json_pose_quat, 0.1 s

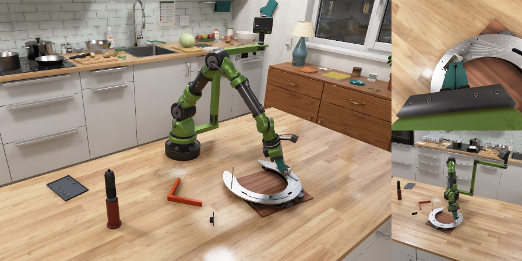R 429 197 62, 22 38 -90, 70 -70 -12, 6. Camera 1101 -796 747, -71 56 -42, 61 79 3
{"arm": {"position": [0.429, 0.197, 0.062], "rotation": [0.140, -0.904, -0.361, -0.180], "gripper": 0.006}}

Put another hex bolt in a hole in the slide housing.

{"arm": {"position": [0.430, 0.196, 0.060], "rotation": [0.140, -0.904, -0.361, -0.178], "gripper": 0.000}}
